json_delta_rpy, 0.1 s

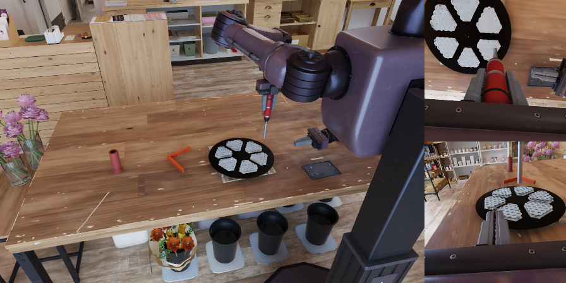R 452 -13 882, 0 99 -13, 100 0 0, 2. L 512 120 1049, 1 0 -100, 2 -100 0, 29. Base. Camera -520 563 1644, 80 -16 -58, -20 -98 -1

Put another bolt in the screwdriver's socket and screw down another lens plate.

{"right": {"grip": 0.00}, "left": {"position": {"x": -9.1, "y": -19.2, "z": 7.0}, "rotation": {"roll": -0.1, "pitch": 0.2, "yaw": -0.2}, "grip": 0.00}}
